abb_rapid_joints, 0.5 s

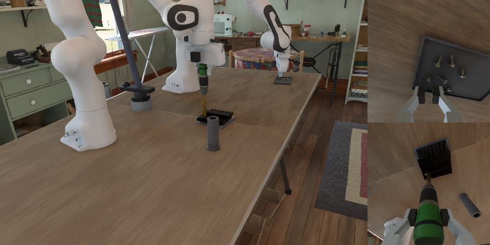R joints 20 -9 26 147 6 42 -28, 365 -41 978, 0 0 -100, 94 -35 0, 35. L joints -25 35 -14 120 18 27 -30, 496 727 789, 0 0 -100, 38 -93 0, 11. Camera 875 -1063 1251, -47 79 -39, 87 49 -6
T_ROB_R: MoveAbsJ [20.3,-9.0,26.2,146.5,6.2,41.7,-28.2], vmax, fine, tool0;
T_ROB_R: g_MoveTo 35.0;
T_ROB_L: MoveAbsJ [-24.5,35.2,-14.1,120.3,18.3,27.2,-30.2], vmax, fine, tool0;
T_ROB_L: g_MoveTo 10.7;

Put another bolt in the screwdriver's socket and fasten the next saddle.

T_ROB_R: MoveAbsJ [20.2,-8.3,26.4,146.9,5.9,40.5,-27.9], vmax, fine, tool0;
T_ROB_R: g_MoveTo 25.1;
